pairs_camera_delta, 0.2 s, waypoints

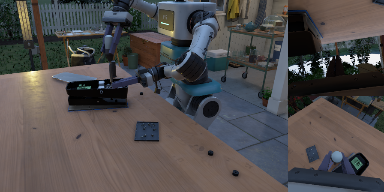R -153 -193 1026, -28 96 -4, -82 -22 54, 37. L -135 -49 1099, -94 27 -21, 30 37 -88, 3. Base. Camera 1282, 0 -92 -38

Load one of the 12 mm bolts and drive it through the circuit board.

R: position x=+0 y=+5 z=+2 grip=-10 | L: position x=+0 y=+0 z=+0 rotation rx=+0.0 ry=+0.0 rz=+0.1 grip=-2 | base forward=+0 left=+0 turn_left=+0.0
